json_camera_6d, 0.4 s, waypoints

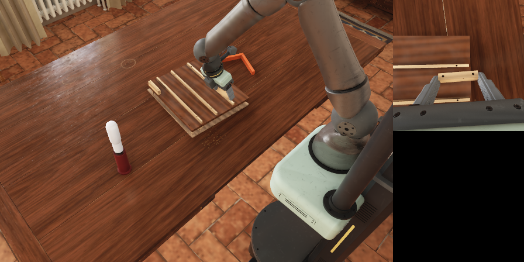R 100 -145 1225, 32 47 82, 64 53 -55, 70. Base. Camera 963, 0 -63 -77
{"arm": {"position": [0.100, -0.145, 1.225], "rotation": [0.696, -0.705, 0.136, 0.644, 0.529, -0.552], "gripper": 0.070}, "base": [0.000, 0.000, 0.000]}

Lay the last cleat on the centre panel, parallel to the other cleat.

{"arm": {"position": [-0.017, -0.087, 1.180], "rotation": [0.606, -0.773, -0.185, 0.602, 0.599, -0.528], "gripper": 0.060}, "base": [0.000, 0.000, 0.000]}
